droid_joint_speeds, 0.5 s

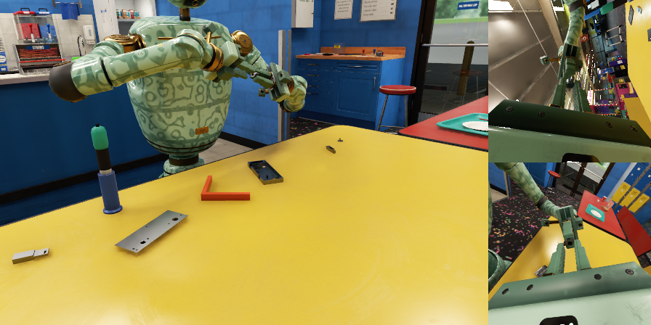R joints 86 49 -68 114 -64 52 -97, 455 -28 318, -6 94 -33, 79 25 56, 19. L joints 39 35 -37 117 146 -37 -12, 452 12 304, 11 -94 31, 60 -19 -78, 15. Torso joints 254. Base. Camera 1205 -682 411, -72 61 -35, 65 76 -3

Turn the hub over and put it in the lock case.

[0.00, -0.06, -0.03, 0.00, -0.04, -0.05, 0.05, 0.83, 0.00, 0.00, 0.00, 0.00, 0.00, 0.00, 0.00, 0.94, 0.000, 0.000, 0.000, 0.000]
